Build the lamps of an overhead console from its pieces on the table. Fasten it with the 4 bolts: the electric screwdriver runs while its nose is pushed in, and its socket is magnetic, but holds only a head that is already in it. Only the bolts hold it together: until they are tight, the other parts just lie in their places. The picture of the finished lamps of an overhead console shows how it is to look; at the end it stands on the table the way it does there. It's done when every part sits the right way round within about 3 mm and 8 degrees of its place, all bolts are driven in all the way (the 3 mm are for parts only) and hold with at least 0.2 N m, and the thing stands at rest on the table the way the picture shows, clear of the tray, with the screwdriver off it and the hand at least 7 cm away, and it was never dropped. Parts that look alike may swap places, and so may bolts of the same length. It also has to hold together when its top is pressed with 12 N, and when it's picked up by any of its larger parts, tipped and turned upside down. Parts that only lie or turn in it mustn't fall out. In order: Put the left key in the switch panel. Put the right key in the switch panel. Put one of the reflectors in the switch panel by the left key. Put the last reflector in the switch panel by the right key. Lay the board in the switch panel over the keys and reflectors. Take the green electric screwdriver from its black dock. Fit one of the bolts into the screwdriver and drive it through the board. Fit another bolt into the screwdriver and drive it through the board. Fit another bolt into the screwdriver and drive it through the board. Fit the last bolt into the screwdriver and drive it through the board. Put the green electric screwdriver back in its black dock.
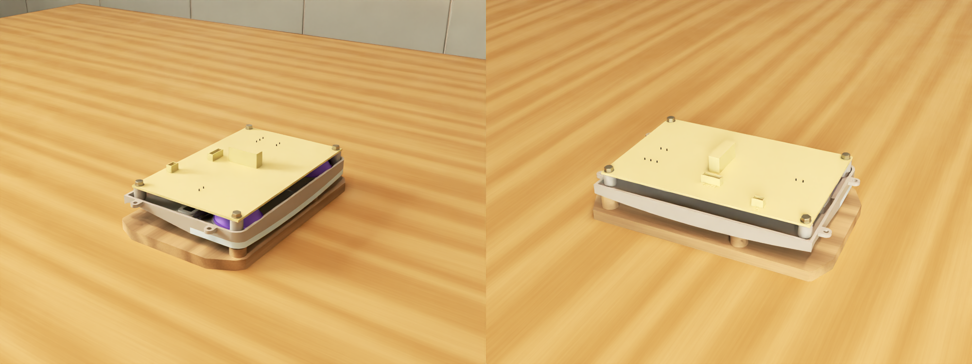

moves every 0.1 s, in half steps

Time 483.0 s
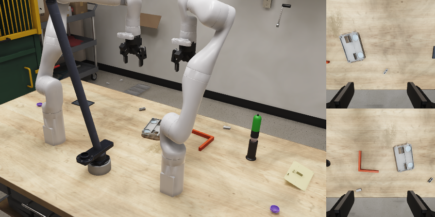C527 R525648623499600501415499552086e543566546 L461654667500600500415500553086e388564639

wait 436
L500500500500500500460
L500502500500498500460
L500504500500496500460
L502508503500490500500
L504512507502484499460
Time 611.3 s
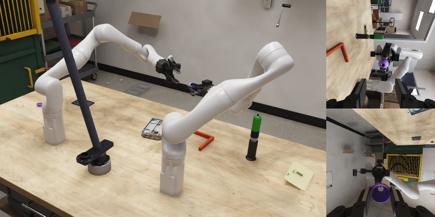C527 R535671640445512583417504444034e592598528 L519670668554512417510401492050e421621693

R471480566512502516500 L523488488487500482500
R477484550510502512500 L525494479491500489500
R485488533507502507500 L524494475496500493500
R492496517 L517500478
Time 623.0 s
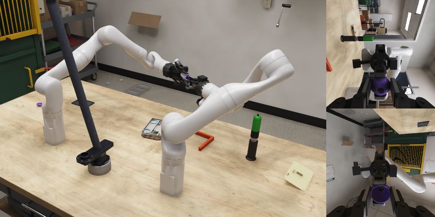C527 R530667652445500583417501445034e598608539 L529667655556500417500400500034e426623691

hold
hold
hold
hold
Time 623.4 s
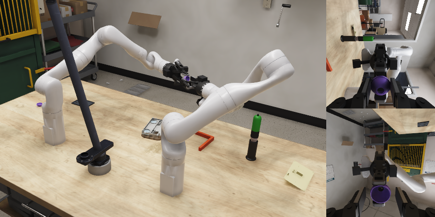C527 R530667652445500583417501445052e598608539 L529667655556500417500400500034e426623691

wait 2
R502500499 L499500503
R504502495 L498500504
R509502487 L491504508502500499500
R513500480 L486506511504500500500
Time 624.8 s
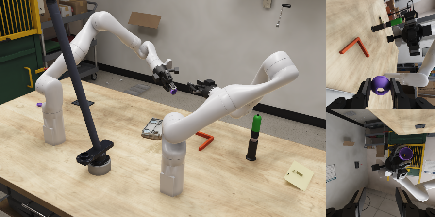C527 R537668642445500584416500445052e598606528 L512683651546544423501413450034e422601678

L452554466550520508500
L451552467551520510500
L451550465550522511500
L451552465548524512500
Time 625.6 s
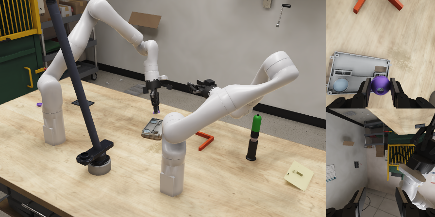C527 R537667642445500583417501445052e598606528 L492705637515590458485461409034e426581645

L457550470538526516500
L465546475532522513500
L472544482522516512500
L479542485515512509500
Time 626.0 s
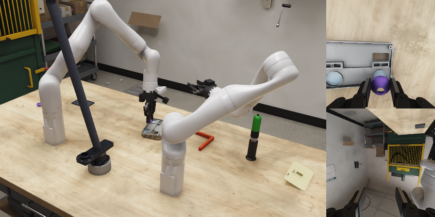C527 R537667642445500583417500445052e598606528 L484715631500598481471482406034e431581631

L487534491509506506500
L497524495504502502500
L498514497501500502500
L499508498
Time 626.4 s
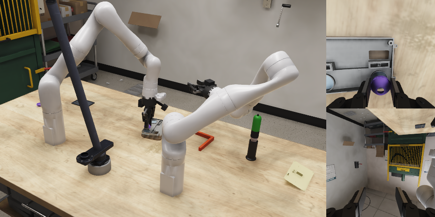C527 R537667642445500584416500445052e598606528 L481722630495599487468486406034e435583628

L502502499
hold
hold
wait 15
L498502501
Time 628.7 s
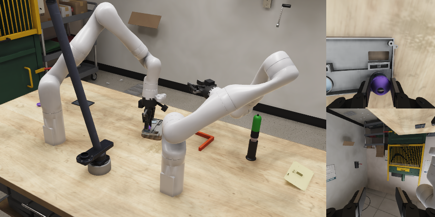C527 R537667642445500584416501445052e598606528 L482723630495599486468485406034e436584628

L500508500
L498508501499500503500
L497506499
L499504498500500500500
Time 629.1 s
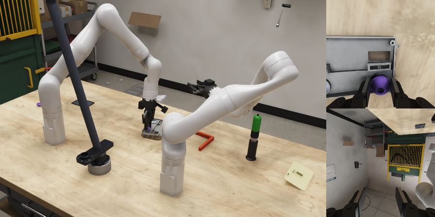C527 R537667642445500584416500445052e598606528 L481725630494599486468484407034e438585628

L499504498
L500504500
L498506501
L498506501
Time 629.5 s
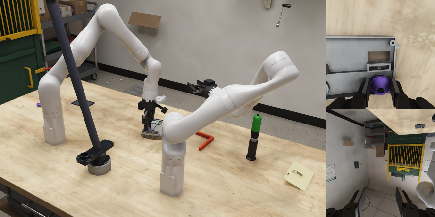C527 R537667642445500584416501445052e598606528 L481725630494599486468485407034e438585628

L498504501
L500502500
L499504503
L500504504
L502504506
hold
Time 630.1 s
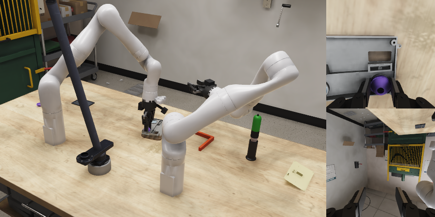C527 R537667642445500584416501445052e598606528 L481726630494599486468485407034e438586629

hold
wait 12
L500502500500500500514
L500502500500500500506
hold
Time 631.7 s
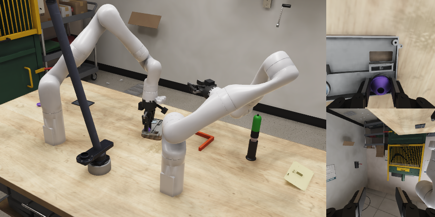C527 R537667642445500584416501445052e598606528 L481726631494599486468485407044e438586629

hold
hold
hold
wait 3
L500498500
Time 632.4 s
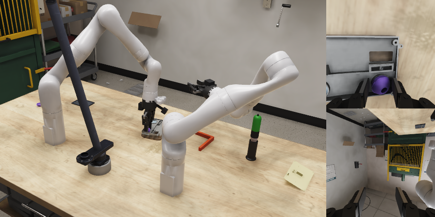C527 R537667642445500584416501445052e598606528 L481726630494599486468485407040e438586629

L500494500
L500484500
L502472499
L502466499
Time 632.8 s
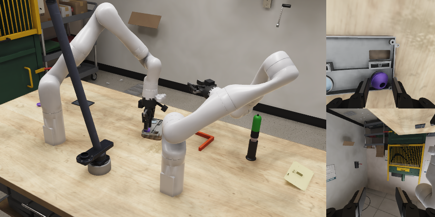C527 R537667642445500584416501445052e598606528 L481722630495599486468485406040e436584628

L500464500
L498472501
L501480502
L498492501
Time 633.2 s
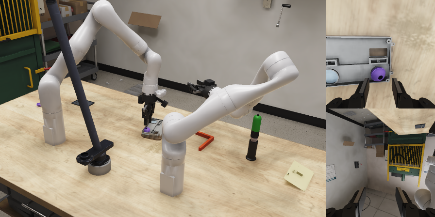C527 R537667642445500584416500445052e598606528 L481717630494599486468485407040e433581627

hold
hold
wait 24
L500500500500500500467
L500502500503500498500
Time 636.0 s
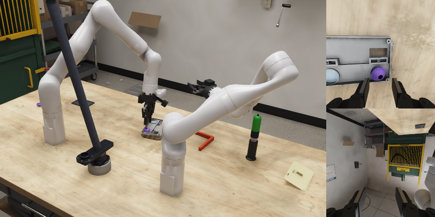C527 R537667642445500584416501445052e598606528 L481717631494599486468485406040e433581627

L497506499508500497500
L495514496516500495500
L491520494521500492500
L491520494517502494500
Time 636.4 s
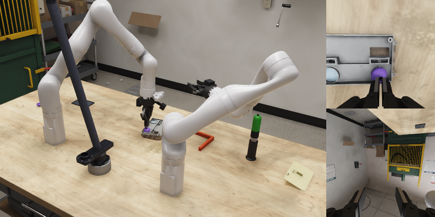C527 R537667642445500583417501445052e598606528 L480720630498600497467497406004e432580621

L496516498510502496500
L500512500
L500512500
L501508502
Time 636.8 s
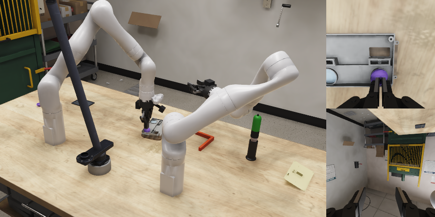C527 R537667642445500584416500445052e598606528 L480722630500600500467500406004e433580618

L501506502
L502504503
L505500504
L505500504
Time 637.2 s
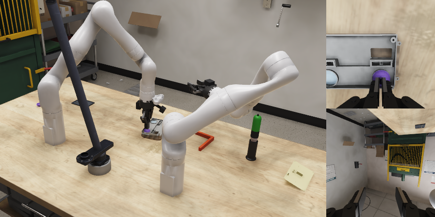C527 R537667642445500584416500445052e598606528 L480723630500600500467500406004e434581619

L505500504
L505500504
L505502504
hold
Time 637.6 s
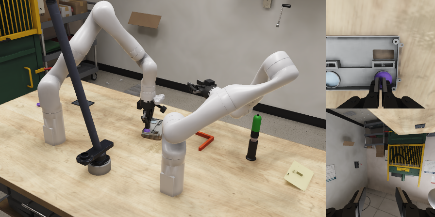C527 R537667642445500584416501445052e598606528 L481723631499600500467500406004e435581619

hold
L497500499
L496500498
L495498496
L497498495
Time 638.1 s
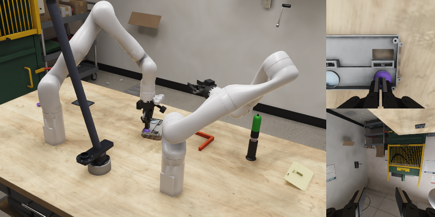C527 R537667642445500584416501445052e598606528 L481723631499600500467500406004e434581619

L497500495
L497500495
L497500495
hold
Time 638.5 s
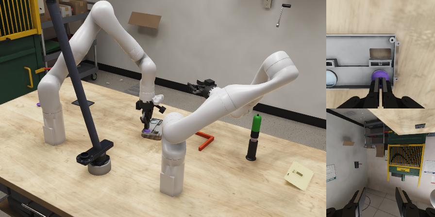C527 R537667642445500584416501445052e598606528 L480723630500600500467500406004e434581619

L497494499
L498484501498500501536
L502474503490500504500
L505472504481498507500
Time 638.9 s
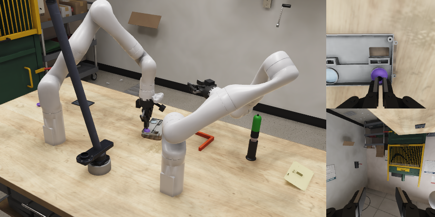C527 R537667642445500584416500445052e598606528 L480720630498600497467497406016e432579620

L506476506479498508500
L507486503484500505500
L504494502490500504500
hold
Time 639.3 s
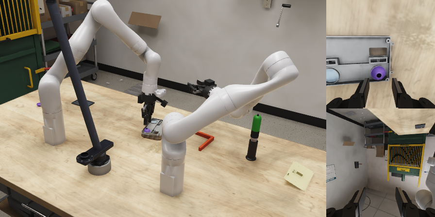C527 R537667642445500584416500445052e598606528 L481716630494599486468485407040e432581628

hold
hold
hold
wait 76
L500498500
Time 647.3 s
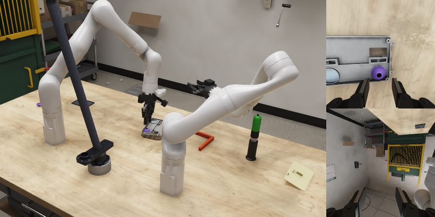C527 R537667642445500584416501445052e598606528 L481716631494599486468484407040e433581628

L500496500
L496490500
L487482506500498500500
L473476513500496500500
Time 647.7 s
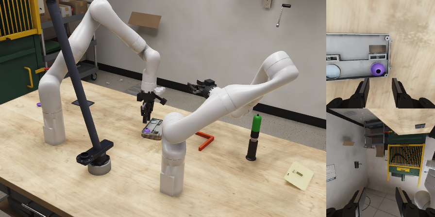C527 R537667642445500584416501445052e598606528 L479713631494599486469485406040e431579628

L455478522503492501500
L437480528503488501512
L422484538504482502500e450470499
L411490542504480502500
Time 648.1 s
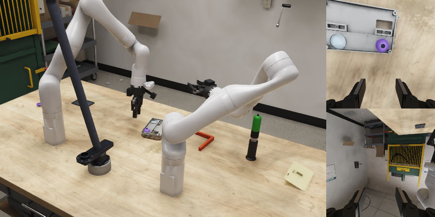C527 R537667642445500584416501445052e598606528 L465710638495599487479487403052e421573628

L403498541504478502500
L398502541504476502500
L401502542504476502500
L403500545504476502500
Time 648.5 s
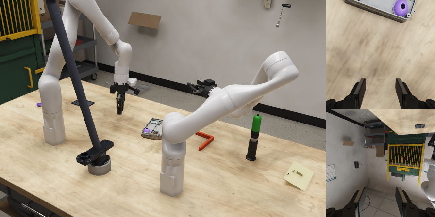C527 R537667642445500584416500445052e598606528 L443710647496599489496489401052e409568630

L403500549504476502500
L402500550504476502500
L400500547504476502500e460488504
L403500545504478502500
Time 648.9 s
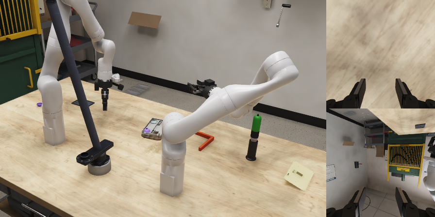C527 R537667642445500584416500445052e598606528 L421710658497600491515491401052e399564631

L406502546504476502500
L406504546504476502500
L402502543504476502500
L400502544504476502500
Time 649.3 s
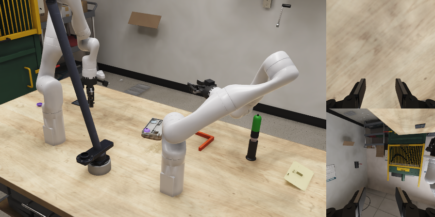C527 R537667642445500584416501445052e598606528 L403710666497600492530493405052e391563634

L402502543504476502500
L402504543504476502500
L400508544503476501500
L401510546503476501500e483510544
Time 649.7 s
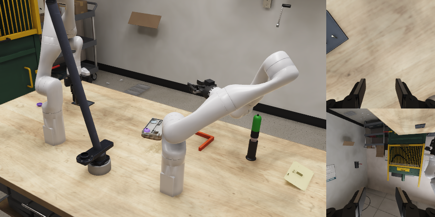C527 R537667642445500584416501445052e598606528 L379712677499600494549495413052e384563641

L402510548504476502500
L402506550504476502500
L403504549503478501500
L404502547503476501500
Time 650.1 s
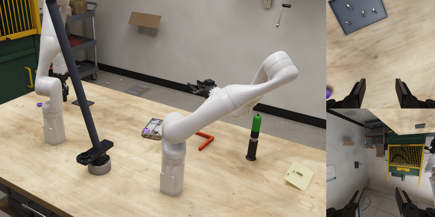C527 R537667642445500584416501445052e598606528 L358713687499600496563497423052e379566651

L403504545503476501500
L404504547503476501500
L404500547503476501500
L404498547503476501500
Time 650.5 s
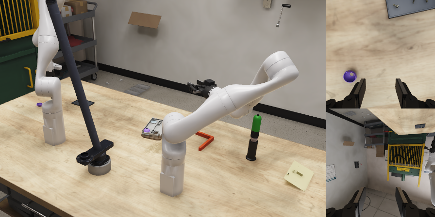C527 R537667642445500584416501445052e598606528 L337713697499600498577499436052e370571661

L411502540503480501500e463526542
L426510533502482499500
L445518525502486499500
L461522517503490501500
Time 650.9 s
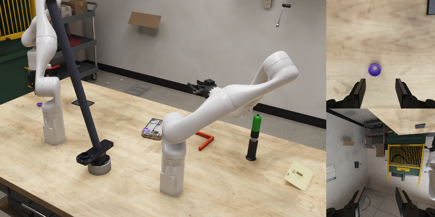C527 R537667642445500584416501445052e598606528 L323715703500600498583499445052e362576670

L480522510
L490518504503498501500
L498512501
hold
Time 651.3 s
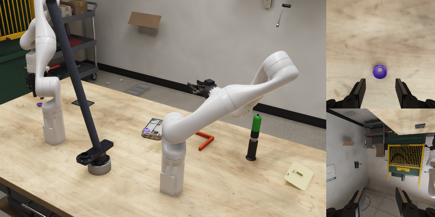C527 R537667642445500584416501445052e598606528 L321719704500600500585500447052e359578673

L503500501500500500500
L500500500
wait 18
L500504500
L500508500
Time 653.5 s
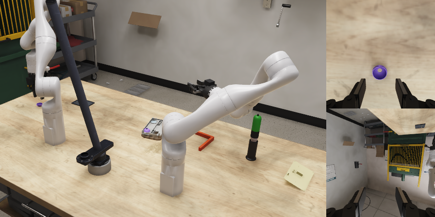C527 R537667642445500584416501445052e598606528 L321719705500600500585500447052e359579673

L499520498
L498530501
L499536498
L498536501
